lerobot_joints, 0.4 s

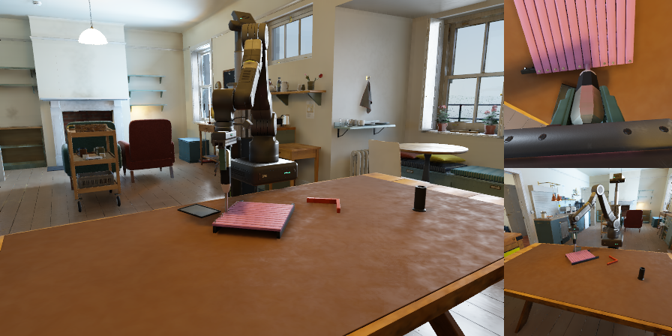R joints 41 41 84 0 55 -83, 403 -387 201, 1 -1 -100, 67 -75 1, 33. Torso joints 490. Base. Camera 1463 -921 415, -84 51 -19, 52 85 -1
{"j1.pos": 41.0, "j2.pos": 40.6, "j3.pos": 83.8, "j4.pos": 0.0, "j5.pos": 55.3, "j6.pos": -82.7, "grip.pos": 30, "t1.pos": 490.2, "forward.pos": 0.0, "left.pos": 0.0, "turn_left.pos": 0.0}

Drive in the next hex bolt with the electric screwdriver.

{"j1.pos": 41.7, "j2.pos": 48.3, "j3.pos": 69.2, "j4.pos": 1.1, "j5.pos": 72.7, "j6.pos": -84.0, "grip.pos": 0, "t1.pos": 490.0, "forward.pos": 0.0, "left.pos": -0.1, "turn_left.pos": 0.0}
